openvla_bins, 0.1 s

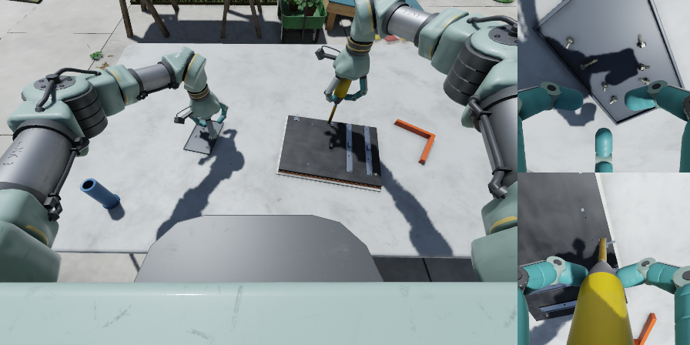R 249 -232 696, 1 52 86, 83 -48 28, 28, tips 0 -24 132, 18 11 132, -17 11 132. L -156 -154 774, 8 46 89, -96 -21 19, 43, tips 0 30 133, 26 -15 133, -26 -15 133. Base. Head 0 59. Camera 1375, 0 -52 -86

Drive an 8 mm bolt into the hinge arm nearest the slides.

129 127 128 128 128 128 23 128 128 128 128 128 128 128 128 128 128 128 128 128 128 128 78 128 128 128 128 128 128 128 128 128 128 128 128 128 128
